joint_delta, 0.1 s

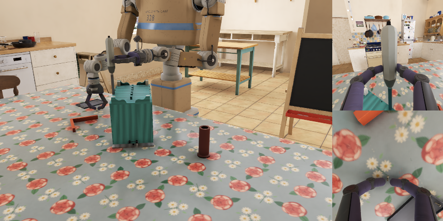R joints 27 -8 -13 53 7 -81 69, 430 -173 7, 0 0 -100, 49 -87 0, 8, tips 0 -12 130, 0 12 130. L joints 8 4 -20 101 8 -18 94, 569 157 322, 98 -21 -1, -21 -98 0, 23, tips 0 24 147, 0 -16 143. Torso joints 606. Base. Camera 1268 1015 494, -72 -61 -33, -64 77 -1

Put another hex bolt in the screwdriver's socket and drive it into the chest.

R500500500500500500500499t500500500i500500500 L498503500496494500504485t500470486i500532485 B500500500
